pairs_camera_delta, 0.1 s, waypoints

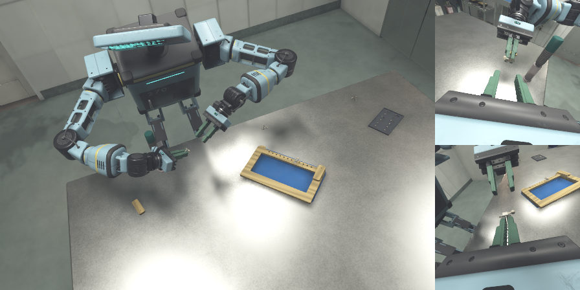R -134 33 1369, 75 -19 64, 63 52 -58, 4. L -64 -32 1382, -64 77 1, -63 -53 56, 33. Base. Camera 1197, -12 -65 -75

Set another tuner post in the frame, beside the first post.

R: position x=+15 y=-11 z=+15 rotation rx=+0.8 ry=+0.8 rz=-0.8 grip=-4 | L: position x=-11 y=+14 z=+1 rotation rx=+0.0 ry=-0.2 rz=+0.2 | base forward=+1 left=+0 turn_left=+0.0
